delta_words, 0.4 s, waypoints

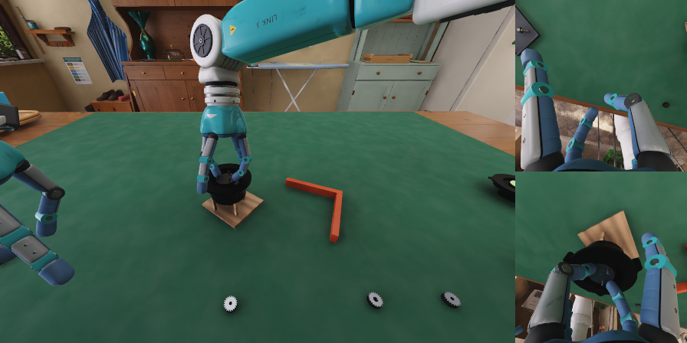R -61 211 293, 0 96 -29, 93 -10 -34, 26, tips 0 -19 122, 76 0 122, 0 20 122, -76 0 121. L -253 174 120, 0 100 0, 45 0 89, 17, tips 0 15 123, 93 0 111, 0 -15 123, -95 0 110. Base. Head -3 35. Camera 299, 0 58 82, 100 0 0

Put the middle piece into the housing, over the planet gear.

R right 2 down 2 near 1 tipaway 4 tipleft 5 close 15t500518490i500500500m500474485r500500500 L right 0t500500500i503500497m500500500r498500498 B500500500 E500500
